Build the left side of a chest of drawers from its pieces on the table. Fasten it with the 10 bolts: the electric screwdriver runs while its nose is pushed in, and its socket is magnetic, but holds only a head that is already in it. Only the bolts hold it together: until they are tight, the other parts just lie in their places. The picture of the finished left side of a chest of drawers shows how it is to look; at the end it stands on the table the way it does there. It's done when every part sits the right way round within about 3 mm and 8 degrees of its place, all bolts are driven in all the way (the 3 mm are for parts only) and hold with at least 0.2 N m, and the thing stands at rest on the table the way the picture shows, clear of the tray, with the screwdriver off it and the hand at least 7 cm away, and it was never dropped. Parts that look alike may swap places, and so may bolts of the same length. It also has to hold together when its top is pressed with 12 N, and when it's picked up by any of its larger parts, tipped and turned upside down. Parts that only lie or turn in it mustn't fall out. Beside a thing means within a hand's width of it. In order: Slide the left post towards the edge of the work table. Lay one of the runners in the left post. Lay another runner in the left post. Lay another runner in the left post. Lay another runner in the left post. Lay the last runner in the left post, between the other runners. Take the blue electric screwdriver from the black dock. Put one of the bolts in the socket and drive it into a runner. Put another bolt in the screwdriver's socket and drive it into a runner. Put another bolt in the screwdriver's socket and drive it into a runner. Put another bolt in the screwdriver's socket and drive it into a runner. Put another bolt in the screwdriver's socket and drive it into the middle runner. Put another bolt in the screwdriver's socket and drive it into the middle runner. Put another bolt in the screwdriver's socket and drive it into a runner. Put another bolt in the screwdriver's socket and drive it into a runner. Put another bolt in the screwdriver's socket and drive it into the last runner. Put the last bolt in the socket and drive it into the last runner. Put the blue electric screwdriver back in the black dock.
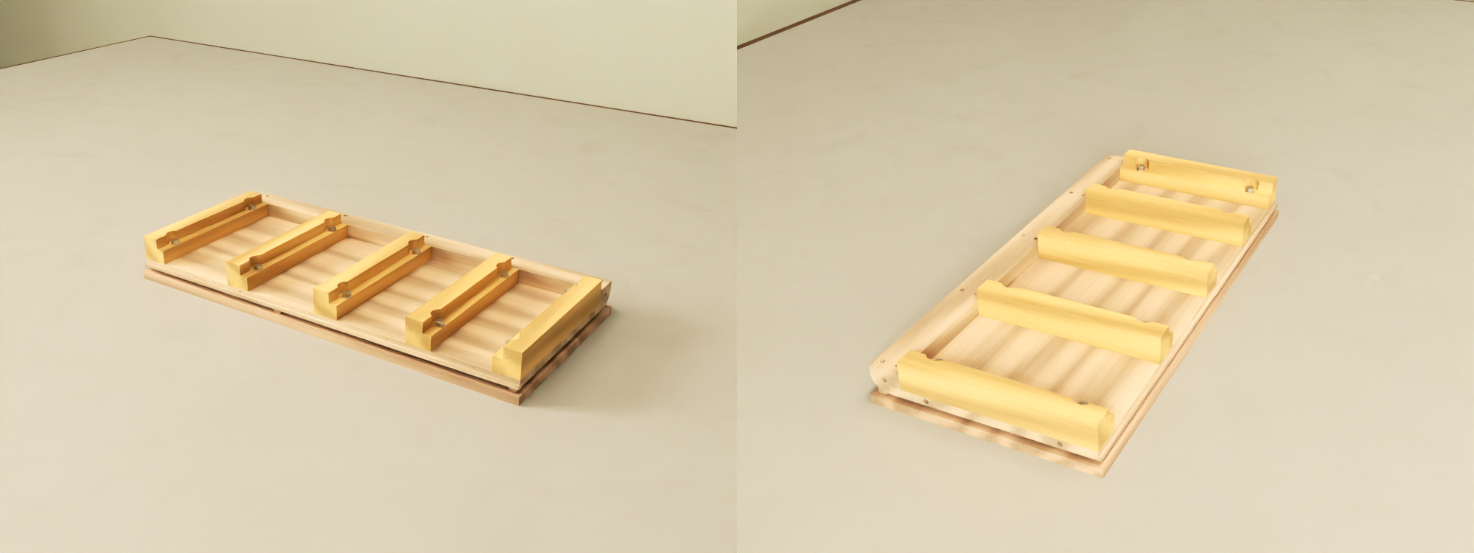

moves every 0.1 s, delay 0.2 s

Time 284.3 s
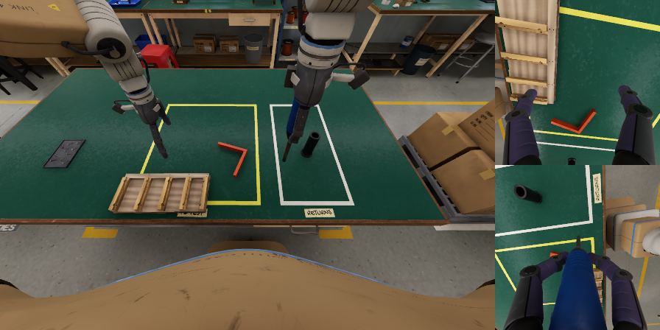C558 R529568313501600500482500402025t500480646i500522646e575487283 L435604340501600500480501598126t500574646i500426646e411513295 E500557

hold
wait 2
R501498498
B500503500
B500510500
B500517500
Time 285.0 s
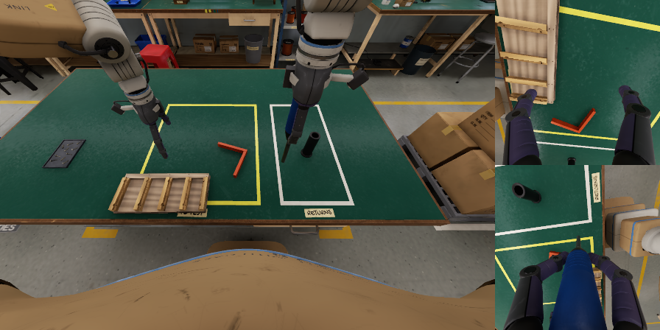C558 R528568313500600500482500402025t500480646i500522646e575487283 L435604340501600500480500598126t500574646i500426646e411513294 E500557

B500524500
B501532500
B501539500
B501546500
B501551501
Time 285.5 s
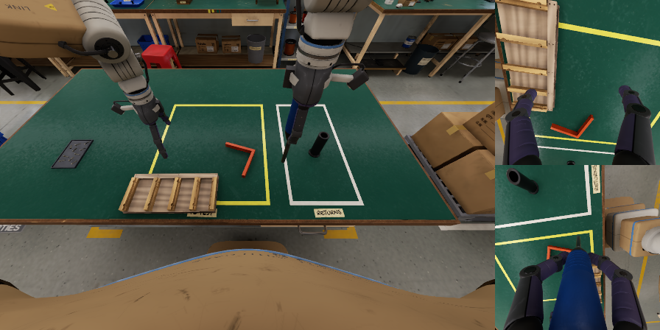C558 R528568313500600500482500402025t500480646i500522646e572487283 L434604340501600500480500598126t500574646i500426646e408513295 E500557

B501556501
B501560500
B501565500
B501566501
B501568501
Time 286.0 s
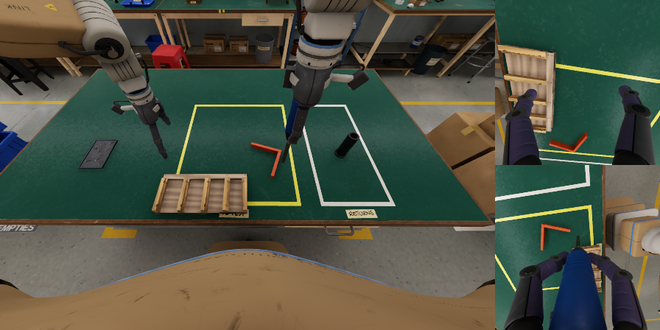C558 R528568313500600500482500402025t500480646i500522646e571487283 L435604340501600500480500598126t500574646i500426646e407513294 E500557

B501572500
B501571500
B501573500
B501571501
B501567501
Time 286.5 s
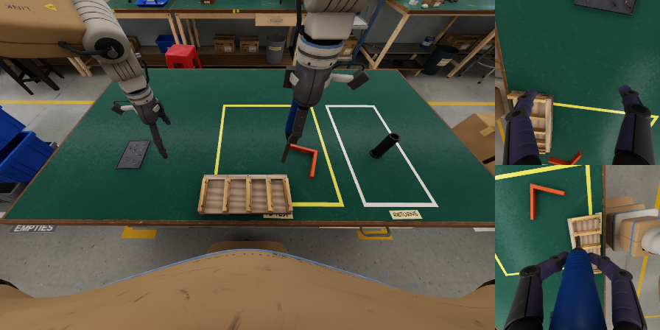C558 R528568313500600500482500402025t500480646i500522646e571487283 L435604340501600500480500598126t500574646i500426646e407513294 E500557

B501566500
Ri500460477 B500563500
B500559500
B501553501
B501547501
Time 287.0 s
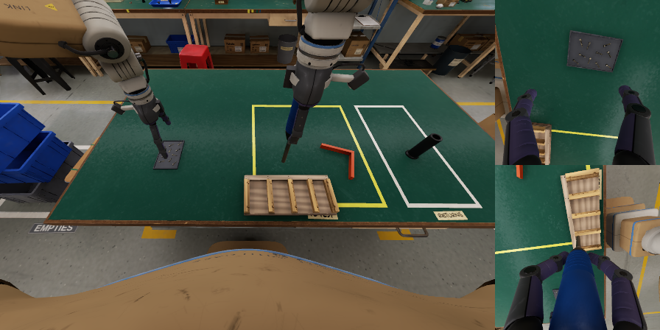C558 R529568313500600500482500402025t500480646i500522646e573487283 L435604340501600500480500598126t500574646i500426646e408513294 E500557

B501541500
B501536500
B500529500
B500521500
B500514500
